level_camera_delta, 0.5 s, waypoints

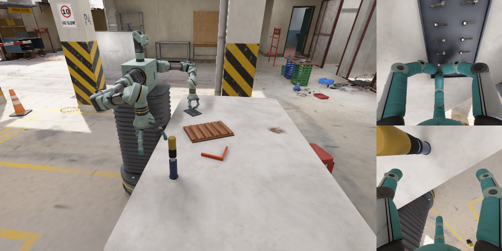R -188 496 776, 7 100 2, -95 7 -31, 142, tips 0 -82 146, 71 41 147, -70 41 146. L 35 685 1622, 0 100 0, -49 0 -87, 13, tips 0 15 132, 12 -7 132, -13 -7 133. Base. Camera 702, 0 47 88, 100 0 0

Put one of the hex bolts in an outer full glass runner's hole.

R500500500t500499501i500500500m500500500 L510509470505504502499t500500501i500500500m500500500 B500500500
